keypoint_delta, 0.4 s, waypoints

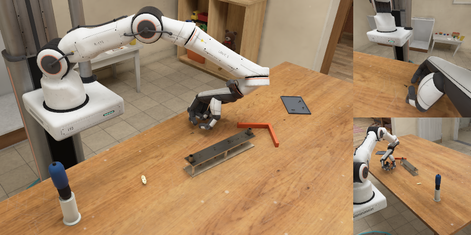R 91 696 997, -37 86 -36, -66 4 75, 0, tips 24 51 155, 25 83 157, 9 61 105, -14 57 94, -31 55 85. Base. Camera 717, 1 55 84, 100 -1 0

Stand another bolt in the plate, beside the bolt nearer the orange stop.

R501505500497500503503500496t500500500i500499500m500500500r500500500l500500500 B500500500
